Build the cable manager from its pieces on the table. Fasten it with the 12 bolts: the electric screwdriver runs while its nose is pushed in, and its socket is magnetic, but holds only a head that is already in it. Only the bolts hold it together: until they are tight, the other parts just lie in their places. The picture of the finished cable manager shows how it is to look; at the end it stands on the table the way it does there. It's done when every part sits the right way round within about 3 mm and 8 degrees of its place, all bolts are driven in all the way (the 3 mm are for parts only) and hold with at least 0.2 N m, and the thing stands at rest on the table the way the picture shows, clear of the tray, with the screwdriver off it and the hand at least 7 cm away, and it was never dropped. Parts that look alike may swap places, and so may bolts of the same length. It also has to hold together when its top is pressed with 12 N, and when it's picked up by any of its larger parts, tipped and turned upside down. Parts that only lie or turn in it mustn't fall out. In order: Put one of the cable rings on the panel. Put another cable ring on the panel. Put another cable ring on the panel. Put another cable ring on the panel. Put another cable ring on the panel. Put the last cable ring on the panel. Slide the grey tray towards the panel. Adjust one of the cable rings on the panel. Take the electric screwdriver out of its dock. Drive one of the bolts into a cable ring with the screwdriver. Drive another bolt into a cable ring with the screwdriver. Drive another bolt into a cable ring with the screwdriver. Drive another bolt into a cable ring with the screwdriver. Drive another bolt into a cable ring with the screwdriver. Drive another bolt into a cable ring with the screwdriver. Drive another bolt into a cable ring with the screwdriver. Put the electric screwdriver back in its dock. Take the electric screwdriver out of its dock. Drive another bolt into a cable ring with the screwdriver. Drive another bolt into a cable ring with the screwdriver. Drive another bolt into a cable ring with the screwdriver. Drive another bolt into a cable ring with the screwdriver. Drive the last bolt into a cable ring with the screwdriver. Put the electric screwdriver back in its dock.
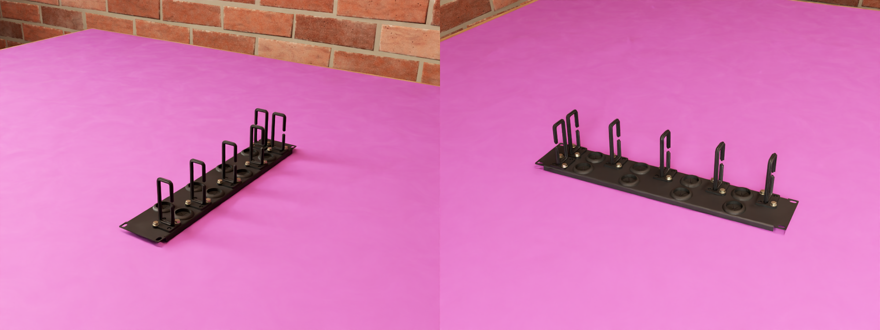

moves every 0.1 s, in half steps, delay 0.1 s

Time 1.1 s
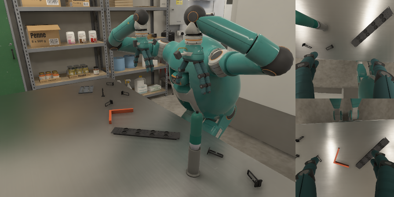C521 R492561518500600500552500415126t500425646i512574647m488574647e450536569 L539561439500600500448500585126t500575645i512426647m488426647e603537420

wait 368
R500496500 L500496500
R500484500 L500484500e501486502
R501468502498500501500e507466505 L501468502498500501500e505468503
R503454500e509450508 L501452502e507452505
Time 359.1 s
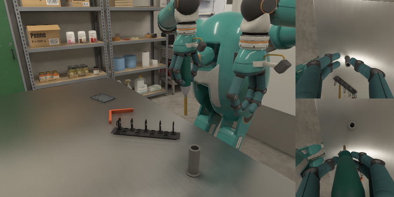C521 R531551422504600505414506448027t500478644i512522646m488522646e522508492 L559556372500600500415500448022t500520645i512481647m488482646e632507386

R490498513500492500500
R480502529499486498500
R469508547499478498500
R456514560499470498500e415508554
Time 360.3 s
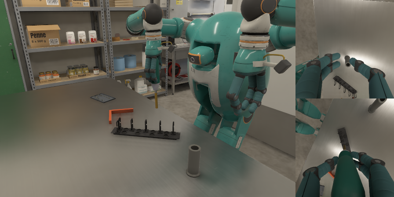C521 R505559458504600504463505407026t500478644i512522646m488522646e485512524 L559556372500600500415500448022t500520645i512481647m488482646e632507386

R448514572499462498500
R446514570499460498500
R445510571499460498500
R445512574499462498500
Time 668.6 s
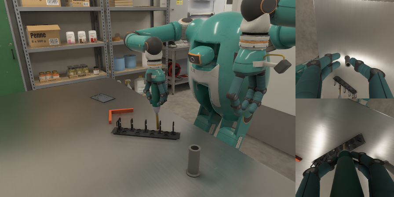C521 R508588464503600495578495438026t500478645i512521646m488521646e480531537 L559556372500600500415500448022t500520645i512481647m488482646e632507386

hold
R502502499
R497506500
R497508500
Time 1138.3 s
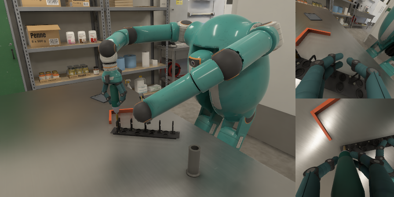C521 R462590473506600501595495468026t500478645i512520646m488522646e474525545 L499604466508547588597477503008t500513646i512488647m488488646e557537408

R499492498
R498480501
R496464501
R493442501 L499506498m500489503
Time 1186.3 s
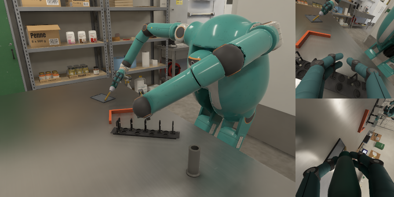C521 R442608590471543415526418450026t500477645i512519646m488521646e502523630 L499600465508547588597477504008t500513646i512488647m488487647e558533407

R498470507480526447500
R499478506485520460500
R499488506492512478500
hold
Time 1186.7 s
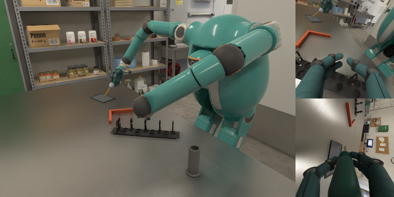C521 R442603591470542414487409460026t500477645i512519646m488521646e503519630 L499600465508547588597477504008t500513646i512488647m488487647e558533407

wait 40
Ri500482493
hold
hold
hold
hold
hold
hold
hold
hold
hold
hold
hold
R500496500
R500492500
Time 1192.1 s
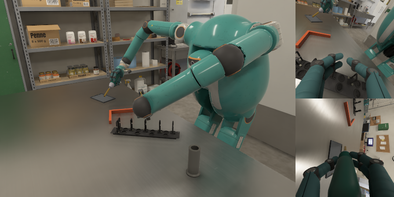C521 R442603592470542414486409460026t500477645i512519646m488521646e503519630 L499600465508547588597477504008t500513646i512488647m488487647e558533407

R499482498503498500500t500529486
R497470497509496505500
R494456492519492510500
R493448485530486514500
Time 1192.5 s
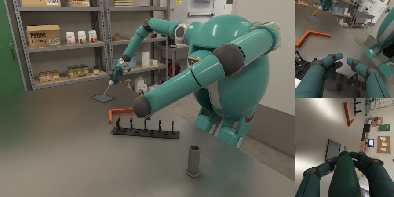C521 R441599591471546416489411456026t500477645i512519646m488522646e504515630 L499600465508547588597477504008t500513646i512488647m488487647e558533407

R491446479537480516500
R491448474542476520500
R491452471543474521500
R496456470542472520500
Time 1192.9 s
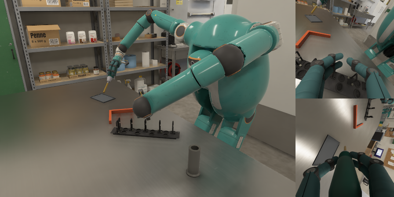C521 R439588586476564427509427432026t500477645i512519646m488522646e508502629 L499600465508547588597477504008t500513646i512488647m488487647e558533407

R500464472538470518500
R500468472537468516500
R500472472536468515500
R497474471533468512500
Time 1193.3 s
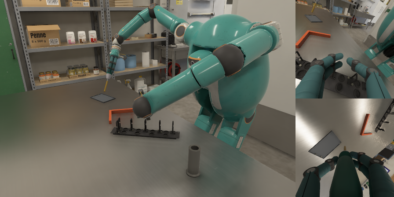C521 R439581580481580443534451419026t500478645i512519646m488522646e512494628 L499600465508547588597477504008t500513646i512488647m488487647e558533407

R496480470532466510500
R493486469533464509500t500528487
R492490468533460509500
R488492466535456508500
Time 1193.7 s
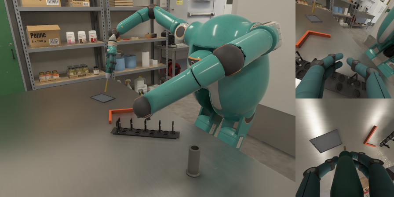C521 R438578574487591460558474422026t500478645i512519646m488522646e509495627 L499600465508547588597477504008t500513646i512488647m488487647e558533407

R482496463535454505500
R478500461535452505500
R477504457535450502500
R477508457533450499500
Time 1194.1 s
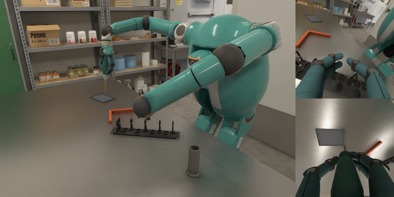C521 R435578566494598481582494443025t500478645i512519646m488522646e499512625 L499600465508547588597477504008t500513646i512488647m488487647e558533407

R478514458529454497500
R479520462523464497500
R485526466517474496500m500477491
R491526474509484498500
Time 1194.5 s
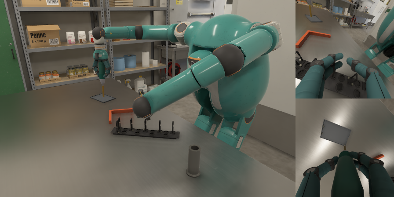C521 R430582558499600500595501470025t500478645i512519646m488522646e486526612 L499600465508547588597477504008t500513646i512488647m488487647e558533407

R496522483
R497516490500498500500
R498508494
hold
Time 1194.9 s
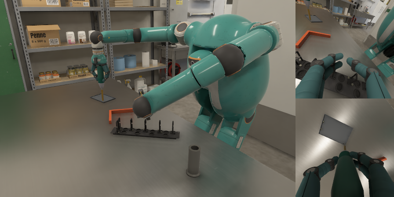C521 R429587555500600503597501475025t500478645i512519646m488522646e483530606 L499600465508547588597477504008t500513646i512488647m488487647e558533407

hold
hold
hold
hold
R500498500
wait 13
R501500504
R502502509499500498500
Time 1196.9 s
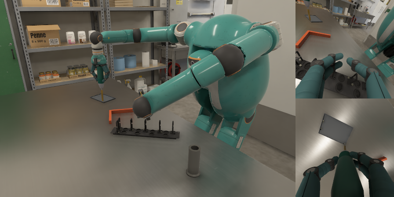C521 R429587554500600502597501475025t500478645i512519646m488522646e483530606 L499600465508547588597477504008t500513646i512488647m488487647e558533407

R501504514497500497500
R500506516497500497500
R499506511497500497500
R501506504
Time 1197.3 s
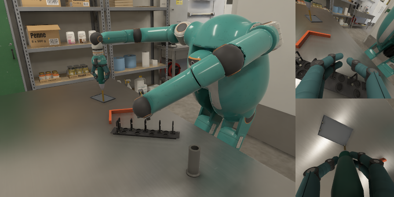C521 R429588557502600501597498475025t500478645i512519646m488522646e484531608 L499600465508547588597477504008t500513646i512488647m488487647e558533407

R501504502
R501504502
hold
R501502504
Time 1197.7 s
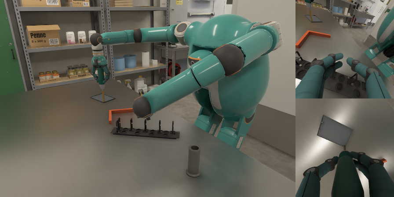C521 R429589558502600500597498475025t500478645i512519646m488522646e484531608 L499600465508547588597477504008t500513646i512488647m488487647e558533407

R499502508500498500500
R500500513500492500500
R500500510500484500500
R499500506500476500500
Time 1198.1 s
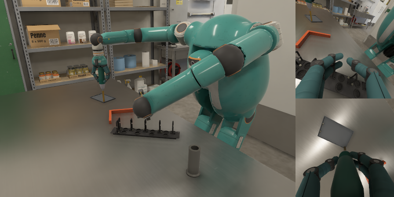C521 R429589560502600501598498479025t500478645i512520646m488522646e484530609 L499600465508547588597477504008t500513646i512488647m488487647e558533407

R500500503500472500500
R500500503500470500500
R500498500500454500500
R500500500500436500500
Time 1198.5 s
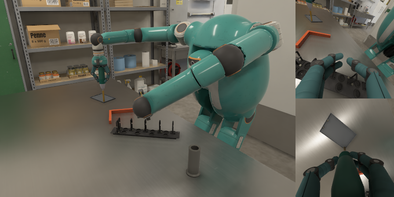C521 R429589560502600501600498501025t500478645i512520646m488522646e485530609 L499600465508547588597477504008t500513646i512488647m488487647e558533407

R499500498500424500500m500476491
R499500498501422502500t500527488
R499500498501420502500
R500498500500420500500
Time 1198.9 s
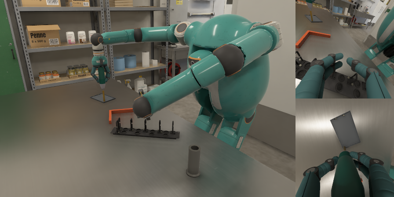C521 R429589560501600502580498560025t500478645i512520646m488522646e484530609 L499600465508547588597477504008t500513646i512488647m488487647e558533407

R502500499500420500500
R502500499500420500500
R502498499500422500500
R500500500500422500500
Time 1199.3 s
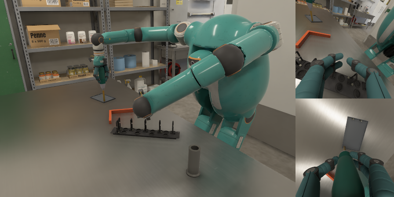C521 R429589560500600502540498592025t500478645i512520646m488522646e485529609 L499600465508547588597477504008t500513646i512488647m488487647e558533407

R500500500500422500500
R500500500500422500500
R501500502500440500500
R504500505500460500500
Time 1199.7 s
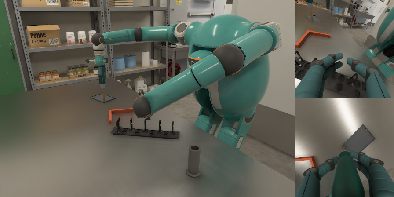C521 R429589560499600501481498598025t500478645i512520646m488522646e485529610 L499600465508547588597477504008t500513646i512488647m488487647e558533407

R504500505500474500500
R502500506500478500500m500476490
R504502507500484500500
R505500509500490500500
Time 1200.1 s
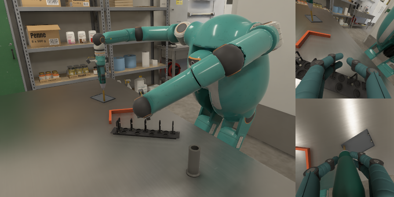C521 R430589561498600501464499593025t500478645i512520646m488522646e486528612 L499600465508547588597477504008t500513646i512488647m488487647e558533407

R504500507
R501500504
hold
hold
hold
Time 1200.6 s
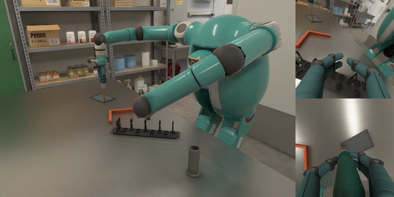C521 R431589562498600500463499593025t500478645i512520646m488522646e487527613 L499600465508547588597477504008t500513646i512488647m488487647e558533407

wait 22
Rt500526488
hold
hold
hold
R502500499
R504500499
R507500496
R510500497m500475489
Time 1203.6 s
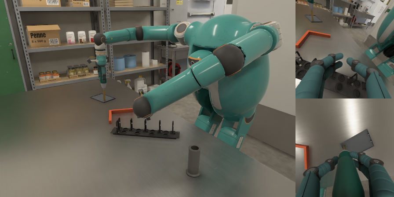C521 R431589562498600501463499593025t500478645i512520646m488522646e487527613 L499600465508547588597477504008t500513646i512488647m488487647e558533407

R512500495500498500500
R511500494500496500500
R506500495502490499500
R502500499502484499500i500482494
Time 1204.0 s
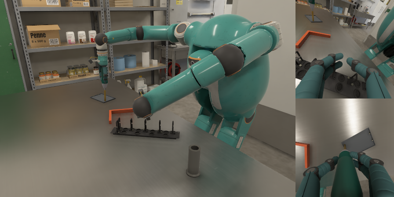C521 R433589561498600501461498592025t500478645i512519646m488522646e487527613 L499600465508547588597477504008t500513646i512488647m488487647e558533407

R500498500499480498500
R498496501499478498500
R498488501500482500500
R500478503500490500500
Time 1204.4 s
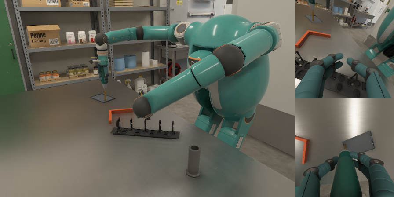C521 R433589561498600501449498586025t500478645i512519646m488522646e487527613 L499600465508547588597477504008t500513646i512488647m488487647e558533407

R499470508497502500500
R499468514497516500500
R498474517496534501500
R497478515493550501500
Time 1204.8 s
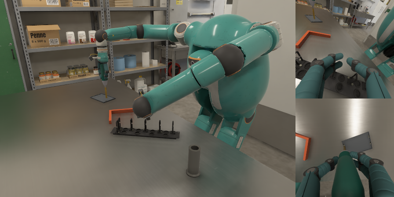C521 R433584562498600500450499586025t500478645i512520646m488522646e488524615 L499600465508547588597477504008t500513646i512488647m488487647e558533407

R496484517492558499500
R493488516492562499500
R493490516490566498500
R493490516489566499500i500481493
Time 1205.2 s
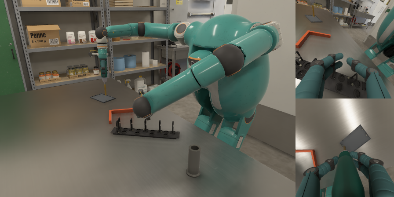C521 R432581566497600495489505599025t500478645i512520646m488522646e491521618 L499600465508547588597477504008t500513646i512488647m488487647e558533407

R493490514489564499500
R495490512489562496500
R495490512488564495500
R496492514488564495500
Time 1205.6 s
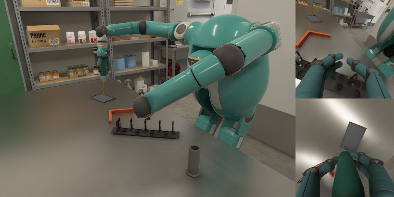C521 R430579569495599488541513590025t500478645i512520646m488522646e494518621 L499600465508547588597477504008t500513646i512488647m488487647e558533407

R496492514486564493500
R497492513485564491500
R497494513485564491500
R497496513484564490500
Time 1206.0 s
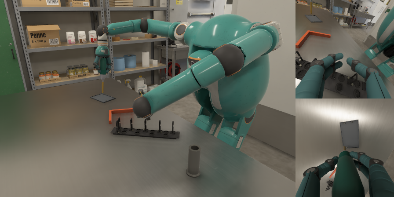C521 R429578571493598481575518564025t500478645i512520646m488522646e496515623 L499600465508547588597477504008t500513646i512488647m488487647e558533407

R497496513483564488500
R499496514484564487500
R499498514483562486500t500526489
R499498514480562485500
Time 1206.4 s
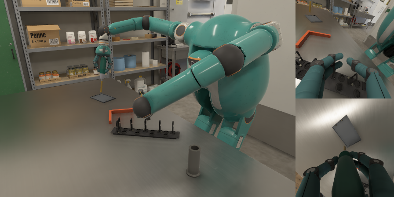C521 R428578574490596473597515519025t500478645i512520646m488522646e499511625 L499600465508547588597477504008t500513646i512488647m488487647e558533407

R500500513480560485500
R503502513480560482500
R503504513479560481500
R502504512476560481500i500482493
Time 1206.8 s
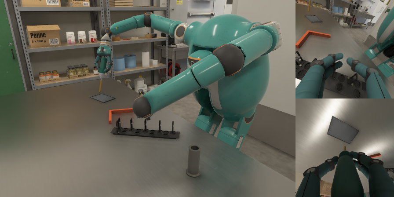C521 R428578577487593465596503473025t500478645i512519646m488522646e503507627 L499600465508547588597477504008t500513646i512488647m488487647e558533407

R505504512475556479500
R506508513475554476500
R508510516475556476500
R510512518472554476500
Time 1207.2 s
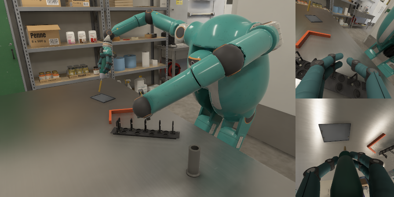C521 R429580579484588454575480436025t500478645i512519646m488522646e505503627 L499600465508547588597477504008t500513646i512488647m488487647e558533407

R512514518470552476500
R514518517468550474500t500527488m500476490
R518522519466548471500
R521526522463544471500
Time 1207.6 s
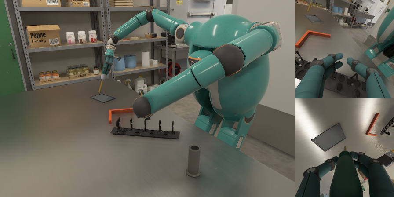C521 R431583583480580443539454421025t500478645i512519646m488522646e507499627 L499600465508547588597477504008t500513646i512488647m488487647e558533407

R526532528461540472500
R530538533459538472500
R536544543457532476500
R539548553455524483500
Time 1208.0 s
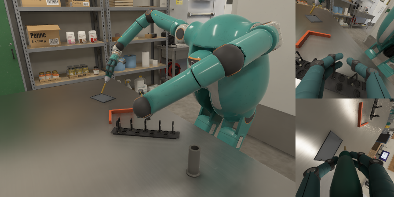C521 R436590588476566429502427431025t500478645i512519646m488521646e507502629 L499600465508547588597477504008t500513646i512488647m488487647e558533407

R538552552460518489500
R536552543466510494500
R527548530477506498500
R517540517487502500500
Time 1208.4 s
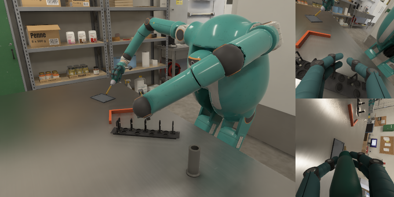C521 R444601599471546416487411456025t500478645i512519646m488521646e507516632 L499600465508547588597477504008t500513646i512488647m488487647e558533407

R508528506494500499500
R503518500
hold
hold
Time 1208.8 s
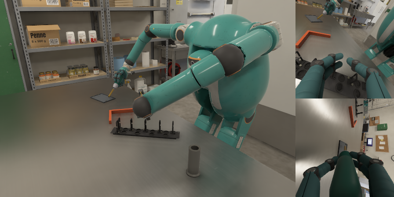C521 R447608601470541414486409462025t500478645i512519646m488521646e507525633 L499600465508547588597477504008t500513646i512488647m488487647e558533407

R500498500
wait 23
R499498498
R497498490
R493496479
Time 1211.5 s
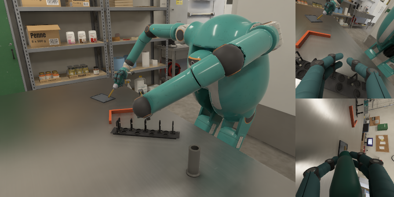C521 R446608601470541414486409462025t500478645i512519646m488521646e507525633 L499600465508547588597477504008t500513646i512488647m488487647e558533407

R493496469502500499500
R495500468
R495504478
R495510488
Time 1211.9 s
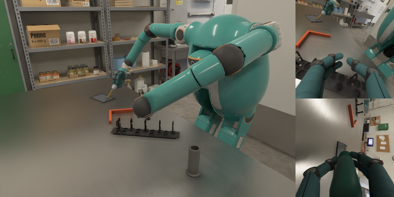C521 R445608595470542414485409461025t500478645i512519646m488521646e506524633 L499600465508547588597477504008t500513646i512488647m488487647e558533407

R495508494
R495504494
R495498491
R498496488
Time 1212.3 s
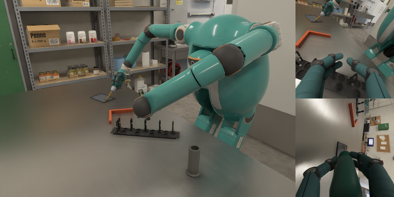C521 R444610593470542414485409461025t500478645i512519646m488521646e506526632 L499600465508547588597477504008t500513646i512488647m488487647e558533407

R498496488
R498498488
R498500488
R499500493
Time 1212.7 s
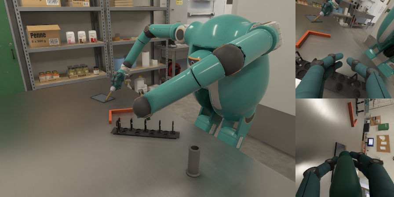C521 R443610590470542414485409461025t500478645i512519646m488521646e505525632 L499600465508547588597477504008t500513646i512488647m488487647e558533407

R499500496
R497500497503498503500
R496500498508490516500
R498500501514482535500
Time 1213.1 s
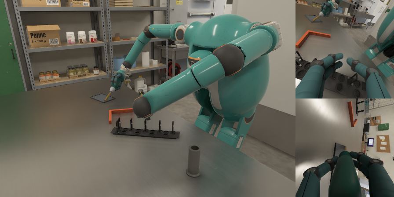C521 R443610589471542414488409460025t500478645i512519646m488521646e505526632 L499600465508547588597477504008t500513646i512488647m488487647e558533407

R500500503518476547500
R501500502518476547500
R503498500507492518500
R503496497493508482500
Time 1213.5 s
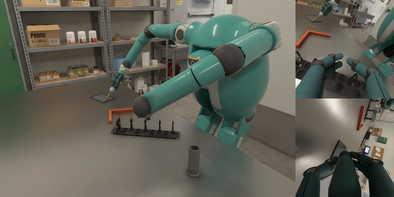C521 R443610589471543415520416450025t500478645i512519646m488521646e505526632 L499600465508547588597477504008t500513646i512488647m488487647e558533407

R502494499483522454500e492492494
R500494497479530440500
R500494497477534434500
R499494498475532435500
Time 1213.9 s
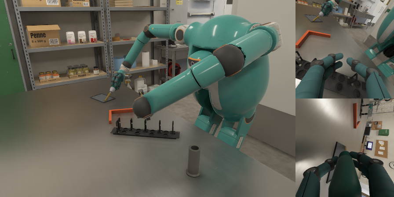C521 R443610589471543414490410458025t500478645i512519646m488521646e504525631 L499600465508547588597477504008t500513646i512488647m488487647e558533406

R498498501476532437500
R498500501479528443500
R497500500490512472500
R498502501502496509500
